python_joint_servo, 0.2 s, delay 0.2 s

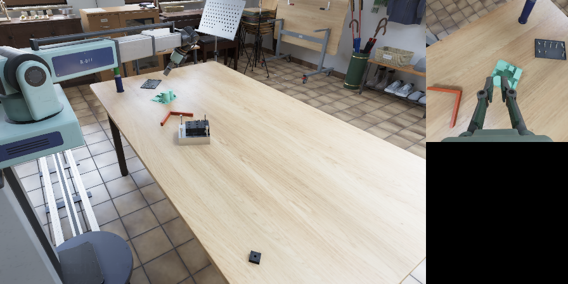R joints -23 87 166 162 32 -103 -121, 671 390 939, -45 36 -81, 56 82 5, 15. Torso joints 680. Base. Camera 91 -935 1428, 46 70 -55, 84 -55 1
arm.servo_j([-0.401, 1.513, 0.166, 0.162, 0.555, -1.799, -2.109])
arm.gripper.move(0.015)
torso.move(0.680)
base.move(0.000, 0.000, 0.000)

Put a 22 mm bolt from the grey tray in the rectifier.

arm.servo_j([-0.502, 1.510, 0.195, 0.191, 0.636, -1.727, -1.994])
